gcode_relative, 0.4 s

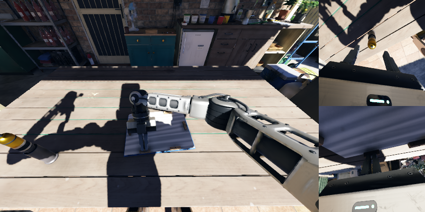R 297 67 37, -62 -9 -78, 12 -99 1, 6. L 257 460 241, -1 0 -100, -69 -72 0, 68. Base. Head 1 47. Camera 120 1 481, 68 1 -73, 2 -100 0

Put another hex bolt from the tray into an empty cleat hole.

T1 G91 G1 X-0.3 Y0.2 Z-2.0 A0.0 B0.0 C0.0 S0.0
